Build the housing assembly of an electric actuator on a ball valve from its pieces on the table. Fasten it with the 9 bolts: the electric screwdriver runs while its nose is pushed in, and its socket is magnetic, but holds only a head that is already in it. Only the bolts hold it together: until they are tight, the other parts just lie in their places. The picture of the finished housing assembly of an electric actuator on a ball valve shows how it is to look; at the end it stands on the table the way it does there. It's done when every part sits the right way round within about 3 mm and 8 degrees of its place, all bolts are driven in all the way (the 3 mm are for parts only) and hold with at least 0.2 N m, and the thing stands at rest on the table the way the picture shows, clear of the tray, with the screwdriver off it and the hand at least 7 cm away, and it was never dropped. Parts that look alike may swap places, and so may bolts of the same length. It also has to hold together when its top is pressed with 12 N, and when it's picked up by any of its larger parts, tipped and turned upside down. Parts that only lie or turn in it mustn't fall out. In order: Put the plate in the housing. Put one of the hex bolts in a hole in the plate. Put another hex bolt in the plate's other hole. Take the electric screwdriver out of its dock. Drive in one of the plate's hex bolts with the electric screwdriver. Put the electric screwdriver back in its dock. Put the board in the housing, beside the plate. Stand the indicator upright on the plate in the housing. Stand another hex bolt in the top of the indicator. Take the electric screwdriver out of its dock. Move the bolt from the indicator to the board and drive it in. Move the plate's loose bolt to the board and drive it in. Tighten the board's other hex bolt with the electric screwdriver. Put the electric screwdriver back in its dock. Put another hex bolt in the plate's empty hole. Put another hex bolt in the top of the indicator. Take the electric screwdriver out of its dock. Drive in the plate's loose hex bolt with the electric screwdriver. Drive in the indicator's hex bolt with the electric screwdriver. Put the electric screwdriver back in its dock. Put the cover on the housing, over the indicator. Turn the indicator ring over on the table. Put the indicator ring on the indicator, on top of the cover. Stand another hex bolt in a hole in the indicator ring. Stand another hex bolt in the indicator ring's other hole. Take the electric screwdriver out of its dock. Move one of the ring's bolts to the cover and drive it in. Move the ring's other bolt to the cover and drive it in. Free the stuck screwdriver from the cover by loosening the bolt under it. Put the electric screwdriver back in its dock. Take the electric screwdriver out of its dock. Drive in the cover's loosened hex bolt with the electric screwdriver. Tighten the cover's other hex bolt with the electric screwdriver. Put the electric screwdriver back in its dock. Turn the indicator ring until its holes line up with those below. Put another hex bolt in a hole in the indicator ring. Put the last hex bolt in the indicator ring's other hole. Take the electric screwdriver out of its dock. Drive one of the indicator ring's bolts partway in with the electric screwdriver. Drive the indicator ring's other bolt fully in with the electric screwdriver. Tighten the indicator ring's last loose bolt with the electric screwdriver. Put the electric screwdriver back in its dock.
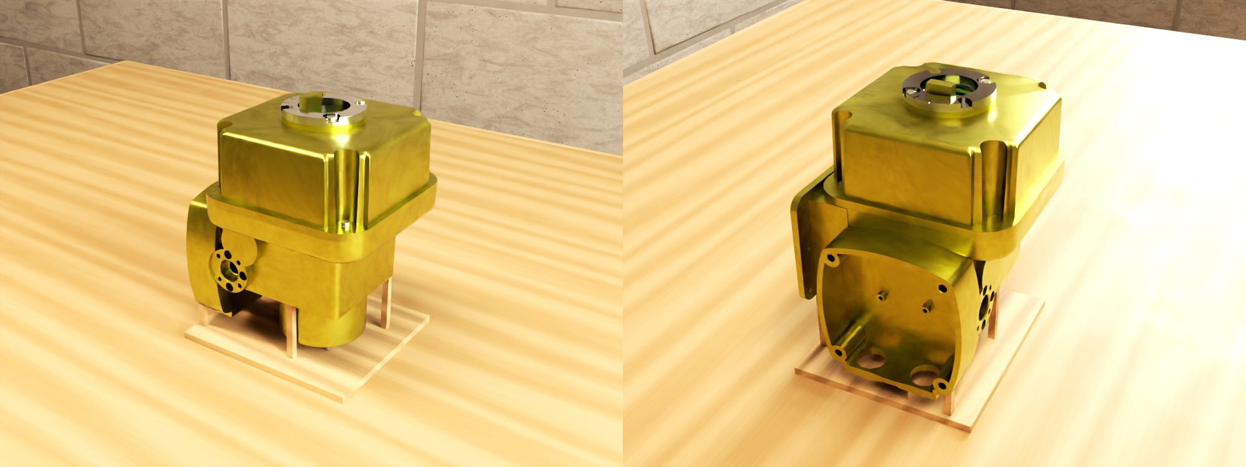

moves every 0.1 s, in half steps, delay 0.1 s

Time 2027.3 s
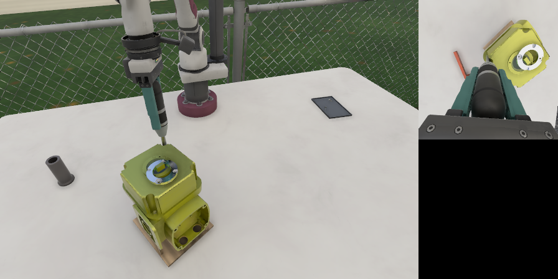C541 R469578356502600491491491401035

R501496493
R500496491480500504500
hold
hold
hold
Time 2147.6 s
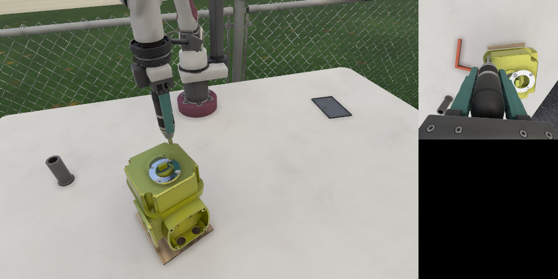C541 R474578354499600503540503409037

hold
hold
hold
hold
hold
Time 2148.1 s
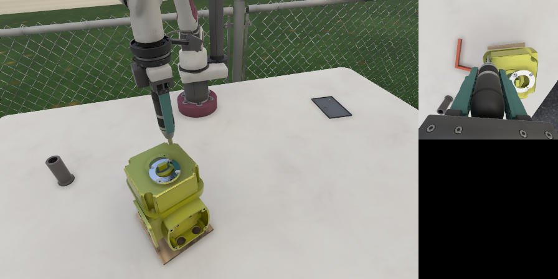C541 R474578354499600503540503409037

hold
hold
hold
hold
hold
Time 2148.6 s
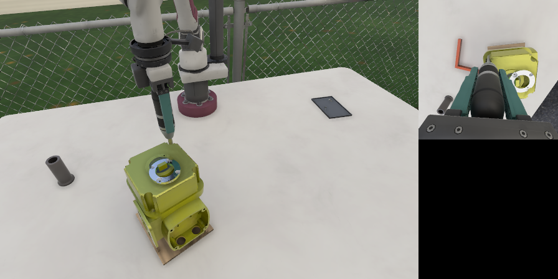C541 R474578354499600503540503409037

hold
hold
hold
hold
hold
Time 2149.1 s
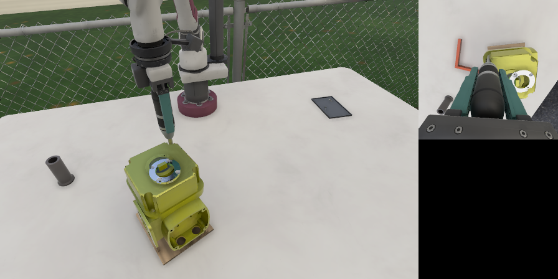C541 R474578354499600503540503409037

hold
hold
hold
hold
hold
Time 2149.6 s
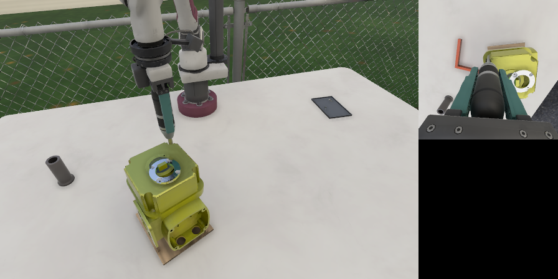C541 R474578354499600503540503409037

hold
hold
hold
hold
hold
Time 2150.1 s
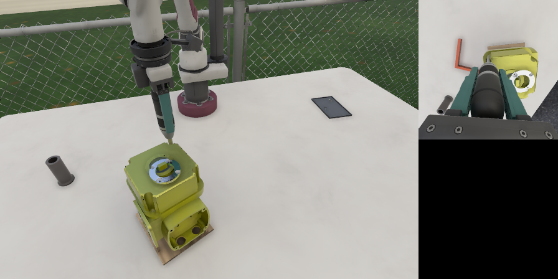C541 R474578354499600503540503409037

hold
hold
hold
hold
hold
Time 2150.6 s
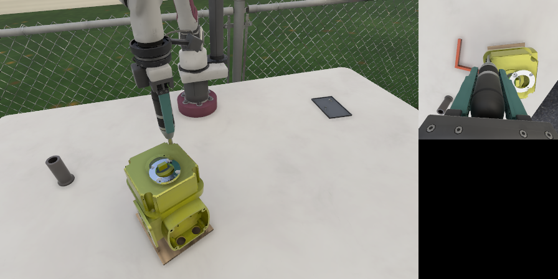C541 R474578354499600503540503409037

hold
hold
hold
hold
hold
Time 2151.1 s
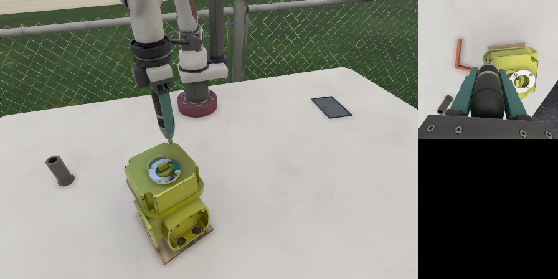C541 R474578354499600503540503409037

hold
hold
hold
hold
hold
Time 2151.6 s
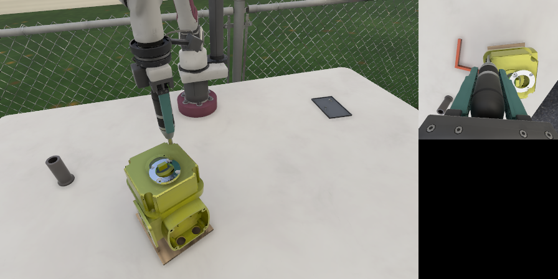C541 R474578354499600503540503409037

hold
hold
hold
hold
hold
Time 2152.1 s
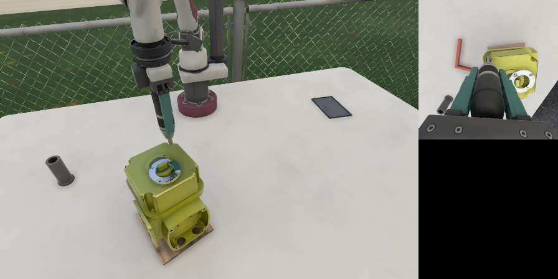C541 R474578354499600503540503409037

hold
hold
hold
hold
hold
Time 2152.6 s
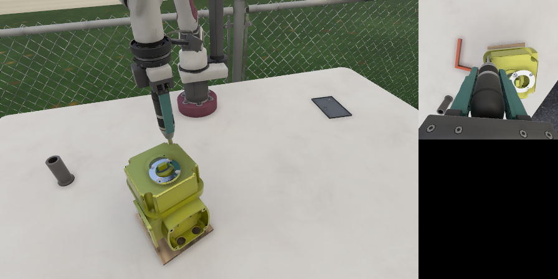C541 R474578354499600503540503409037

hold
R496524514520498512500
R496524514516498509500
R498522513514498509500
R499518510513498507500
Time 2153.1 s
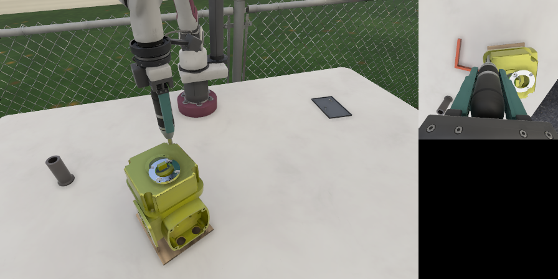C541 R474579354500600501540501409036

R499516510511498508500
R499516510510500506500
R499514510507500505500
R499512510506500503500
R499512507504498503500
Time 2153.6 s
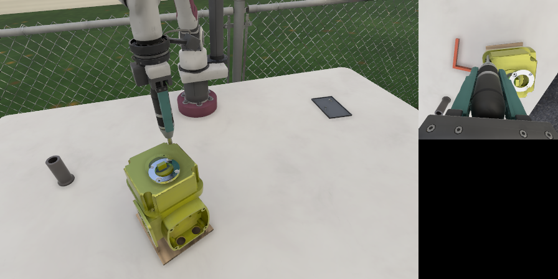C541 R473579355501600498541497409035

R499510507502500504500
R499508507501500502500
R498502505498500501500
R498498505497500499500
R499496503498500501500
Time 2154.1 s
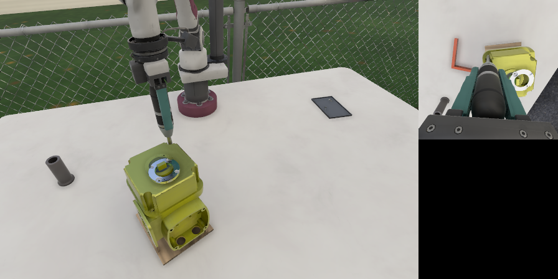C541 R473578356503600495541494409035

R501496502
R500496500
hold
hold
hold
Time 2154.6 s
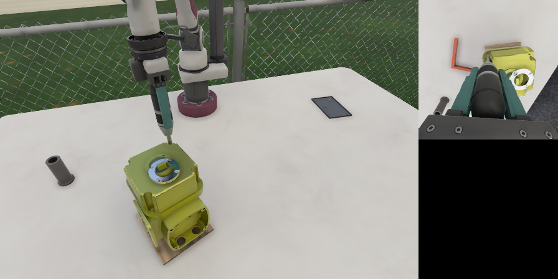C541 R473578356502600495541495409035

hold
hold
R502496499
hold
hold
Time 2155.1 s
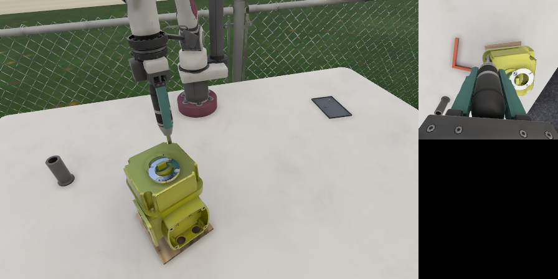C541 R473578356502600495541495409035

hold
hold
hold
R504496498498500501521
hold
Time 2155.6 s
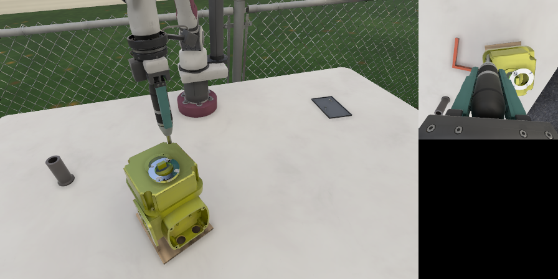C541 R473578356502600495541495409035

hold
hold
hold
hold
hold
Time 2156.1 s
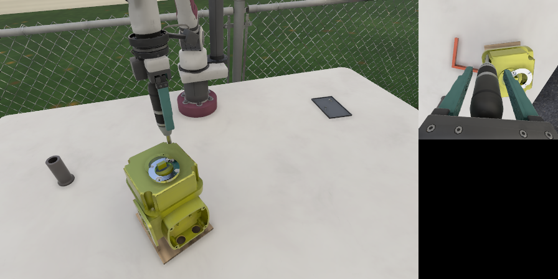C541 R473577356502600495541494409056

hold
hold
hold
hold
hold
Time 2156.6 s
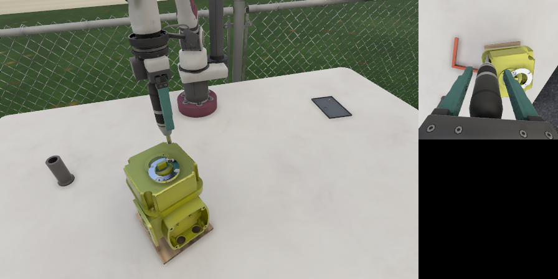C541 R473577356502600495541494409056

hold
hold
hold
hold
hold
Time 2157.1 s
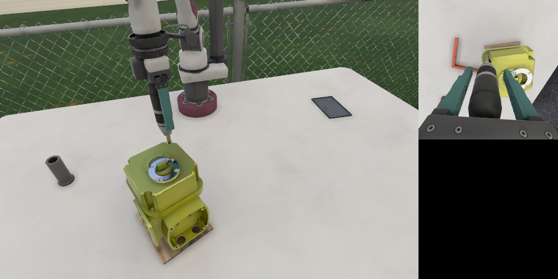C541 R473577356502600495541494409056

hold
hold
hold
hold
hold
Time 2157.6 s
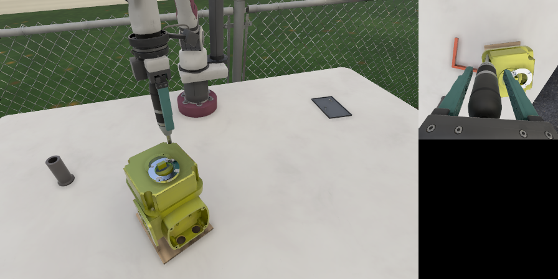C541 R473577356502600495541494409056

hold
hold
hold
hold
hold
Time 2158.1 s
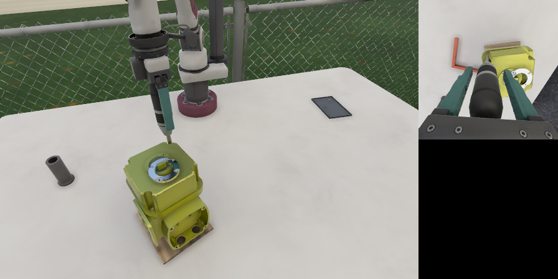C541 R473577356502600495541494409056

hold
hold
hold
hold
hold
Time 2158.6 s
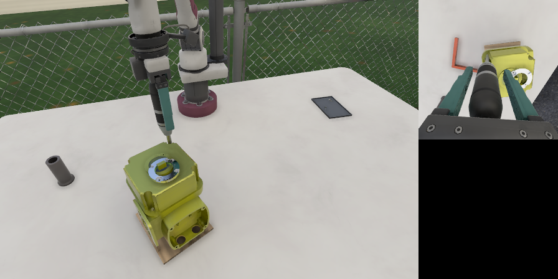C541 R473577356502600495541494409056

hold
hold
hold
hold
hold
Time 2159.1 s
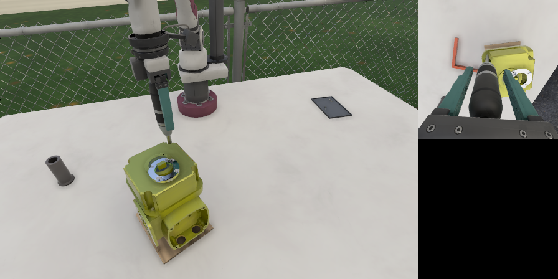C541 R473577356502600495541494409056

hold
hold
hold
hold
hold
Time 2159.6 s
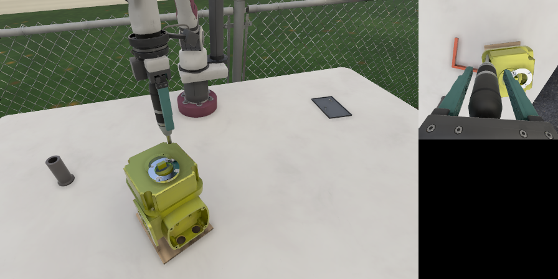C541 R473577356502600495541494409056

hold
hold
hold
hold
hold
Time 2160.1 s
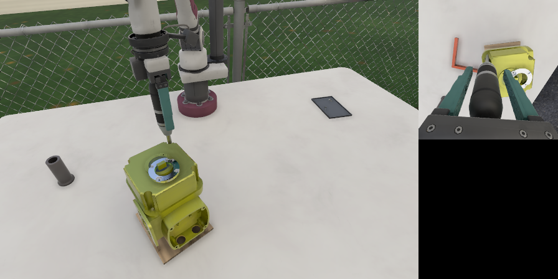C541 R473577356502600495541494409056

hold
hold
hold
hold
hold
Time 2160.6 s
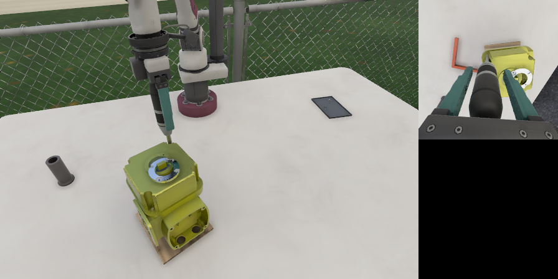C541 R473577356502600495541494409056

hold
hold
hold
hold
hold
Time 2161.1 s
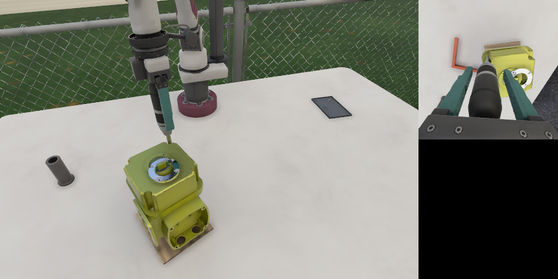C541 R473577356502600495541494409056

hold
hold
hold
hold
hold
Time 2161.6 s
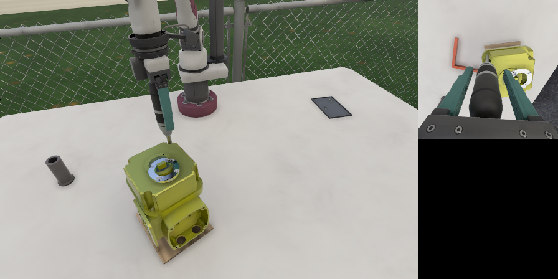C541 R473577356502600495541494409056

hold
hold
hold
hold
hold
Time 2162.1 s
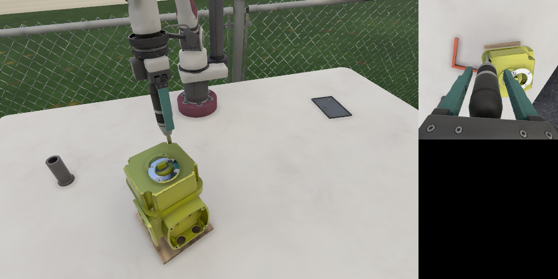C541 R473577356502600495541494409056

hold
hold
hold
hold
hold
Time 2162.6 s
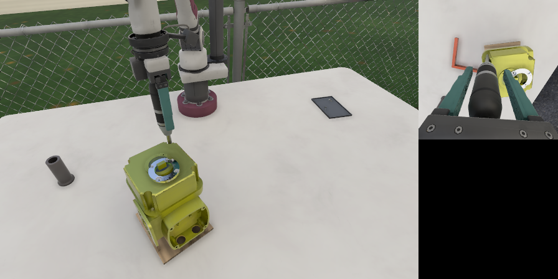C541 R473577356502600495541494409056

hold
hold
hold
hold
hold
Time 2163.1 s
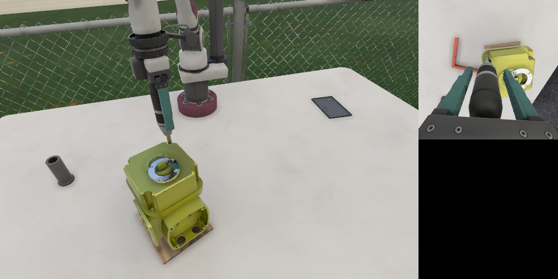C541 R473577356502600495541494409056

hold
hold
hold
hold
hold
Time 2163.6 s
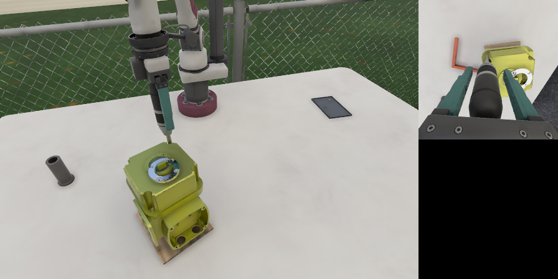C541 R473577356502600495541494409056

hold
hold
hold
hold
hold
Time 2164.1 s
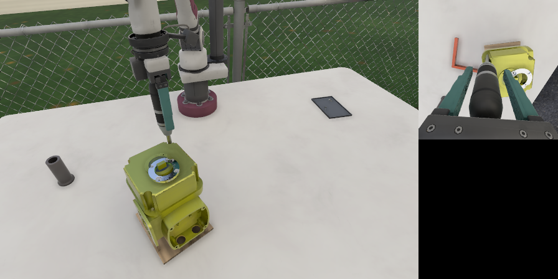C541 R473577356502600495541494409056

hold
hold
hold
hold
hold
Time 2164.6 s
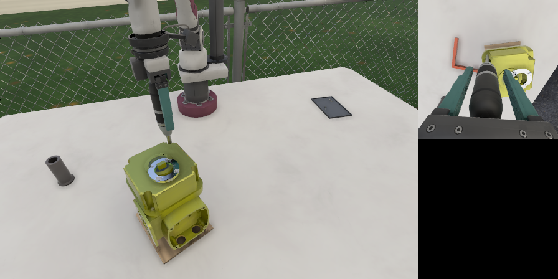C541 R473577356502600495541494409056

hold
hold
hold
hold
hold
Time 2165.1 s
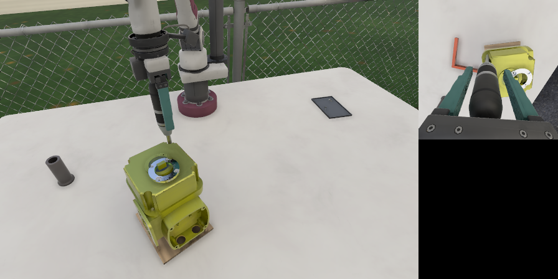C541 R473577356502600495541494409056

R500498500
R501496502
R504492503
R507492505
R515492506502500499500
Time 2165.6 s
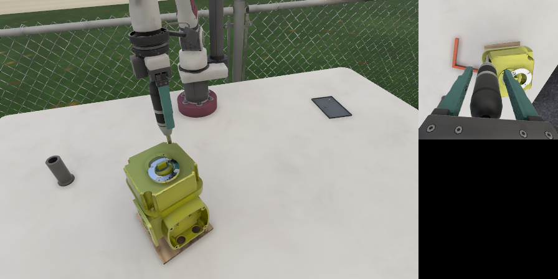C541 R474576356502600494541494409056

R521494509
R525496513503500501500
R528498514503500501500
R529500516504500500500
R529502516504500500500
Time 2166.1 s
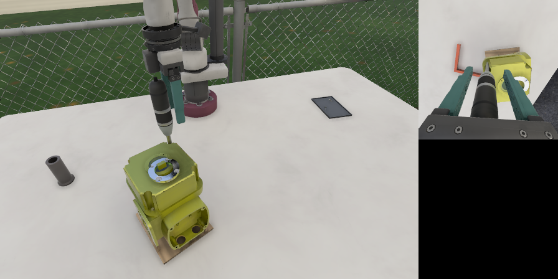C541 R480575360501600497541497409056

R529500516
R528500514503502501462
R524500507503510501500
R520500498503520501500
R514500488502532499500
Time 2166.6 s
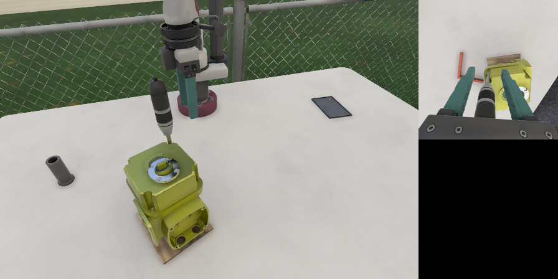C541 R487575362500600499534499406033

R509502479500542500500
R505502472500548500500
R504502470501552502500
R501502468499552503500
R496502468498552501500
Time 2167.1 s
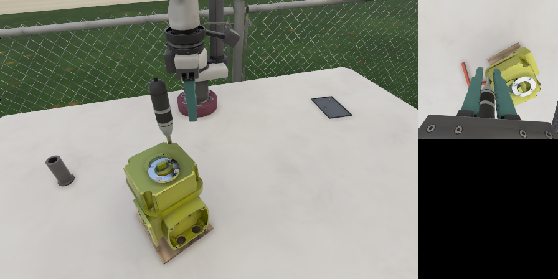C541 R489576356499600501492501400018

R493502470498552501500
R492500473498552501500
R489500472498552501500
R487502471499552503500
R484502475501552502500
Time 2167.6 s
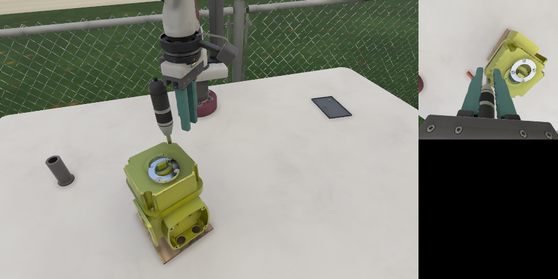C541 R486576348498600502447501415018

R480500476500552500500
R479500477498552501500
R478502480499550503500
R474502482501552502500
R474502485501552502500
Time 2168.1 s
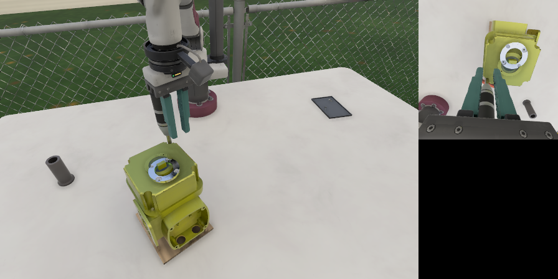C541 R481576343499600504414501450018

R473502487500552500500
R472502490500550500500
R471502493501548502500
R473504496503542501500
R478510501503532501500
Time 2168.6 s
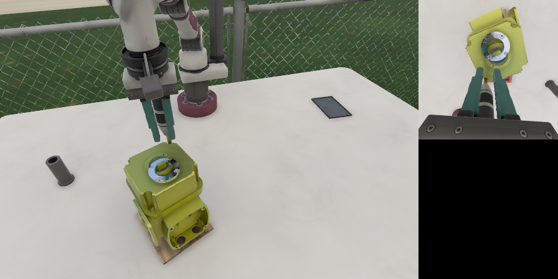C541 R474577341501600506400501492018

R483516507505520502500
R486520512505510502500
R490522515507502501500
R494522515507500501500
R496524514507500501500
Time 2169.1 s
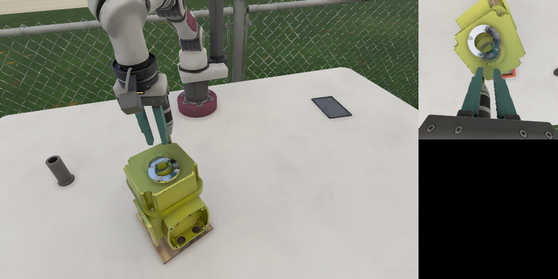C541 R470582343501599511400501501018

R497522511509500500500
R499518510509498500500
R500516509506498499500
R501514506506500499500
R500508504
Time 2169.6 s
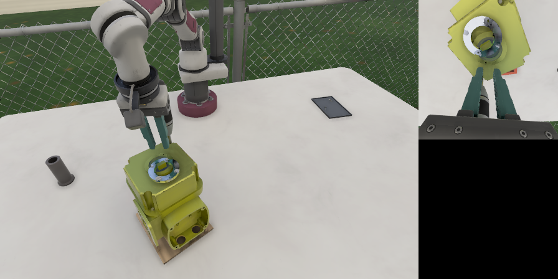C541 R470587346501598518400501501018

R501506502503500501500
hold
hold
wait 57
R501502502502502499500
R502504504502504499500
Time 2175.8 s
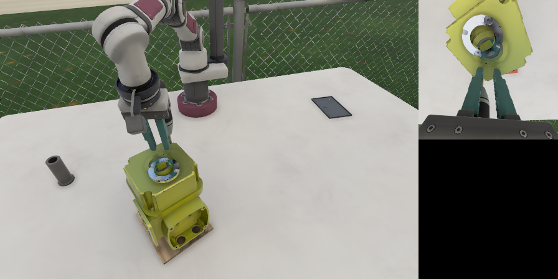C541 R470587346501598519400501501018

R502506504503506501500
R503506505503508501500
R503508505
R502508504500504500500
R503506501500504500500
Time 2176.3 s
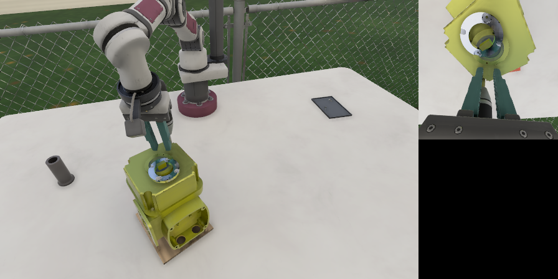C541 R471589347502598521400501506018

R500506500
R500506500
R500504500
R502502499
R500502500
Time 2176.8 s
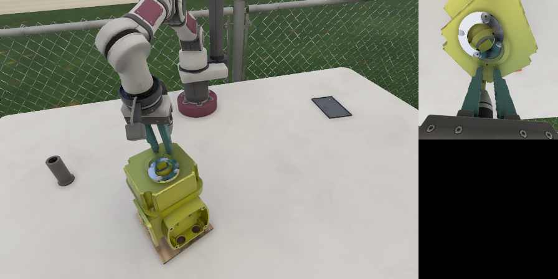C541 R471590347502598521400501508018

hold
hold
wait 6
R500502500
R500504500
R502504499
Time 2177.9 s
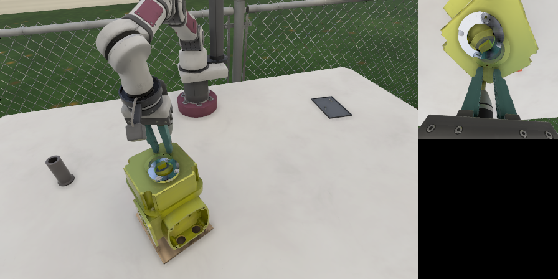C541 R471591347502598521400501507018

hold
R500504500
R500506500
hold
hold
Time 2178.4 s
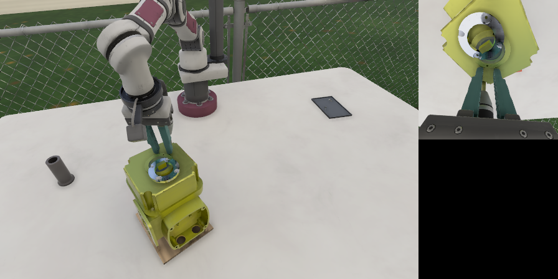C541 R471591347502598521400500507018

hold
hold
hold
hold
hold
